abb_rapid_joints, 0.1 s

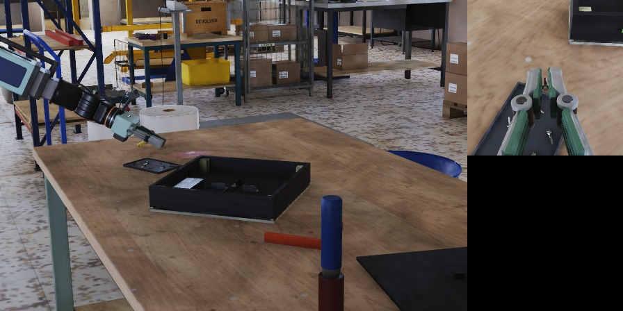R joints 12 62 12 12 -91 -21 -78, 631 -213 84, 73 -53 -44, -59 -81 -1, 6. Torso joints 685. Base. Camera 25 -2271 583, 36 90 -25, 92 -38 -2
MoveAbsJ [12.4,61.6,12.3,11.6,-90.8,-20.9,-77.9], vmax, fine, tool0;
g_MoveTo 6.1;
Set_torso [685.0];
Set_base [0.0,0.0,0.0];

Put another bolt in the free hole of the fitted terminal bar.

MoveAbsJ [12.1,64.0,16.3,15.6,-77.8,-25.8,-88.7], vmax, fine, tool0;
g_MoveTo 0.3;
